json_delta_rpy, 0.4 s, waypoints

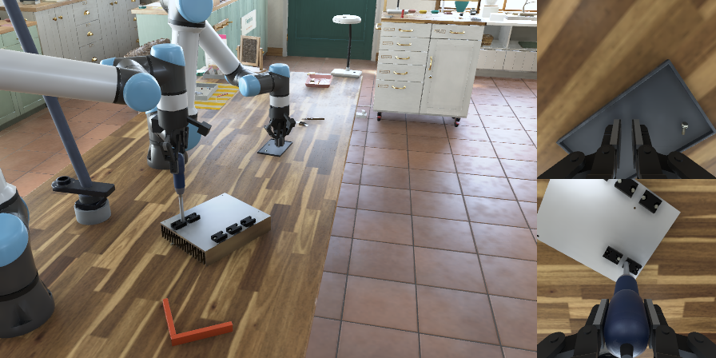R 312 -49 239, 0 -2 -100, 0 -100 2, 34. L 447 624 38, 1 0 -100, -72 -69 -1, 11. Camera 802 -1122 781, -20 87 -46, 97 22 0

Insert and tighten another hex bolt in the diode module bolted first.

{"right": {"position": {"x": 0.0, "y": 0.1, "z": -4.2}, "rotation": {"roll": -0.1, "pitch": -0.1, "yaw": 0.0}, "grip": 0.28}, "left": {"position": {"x": -12.3, "y": 20.8, "z": 20.8}, "rotation": {"roll": 1.5, "pitch": 1.6, "yaw": -0.1}}}
